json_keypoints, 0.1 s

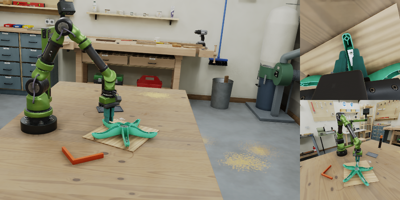R 335 49 52, 0 0 -100, 68 74 0, 15. Camera 527 -1404 626, 1 95 -30, 100 2 7
{"arm": {"points": [334.9, 49.9, 171.9, 323.4, 36.5, 51.9, 347.2, 62.4, 51.9]}}

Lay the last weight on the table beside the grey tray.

{"arm": {"points": [333.0, 53.9, 180.7, 326.0, 36.1, 61.0, 349.7, 61.9, 60.8]}}
